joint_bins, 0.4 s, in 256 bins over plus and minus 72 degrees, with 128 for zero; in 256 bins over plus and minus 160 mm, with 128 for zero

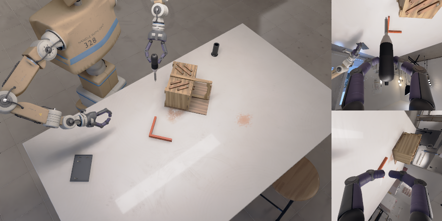R joints 30 83 -65 114 -13 20 43, 355 -279 902, 41 76 -51, 10 51 85, 7, tips 0 -12 130, 0 11 130. L joints 108 25 -83 98 -60 10 16, 451 14 1125, 24 -61 -75, 92 39 -2, 28, tips 0 22 145, 0 -23 146. Torso joints 508. Base. Camera 996 -780 2135, -28 47 -84, 85 52 0

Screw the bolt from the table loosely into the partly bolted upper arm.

137 133 136 117 92 122 180 13 128 128 128 128 128 128 127 127 125 113 128 132 119 26 128 128 128 128 128 128 128 128 128 128
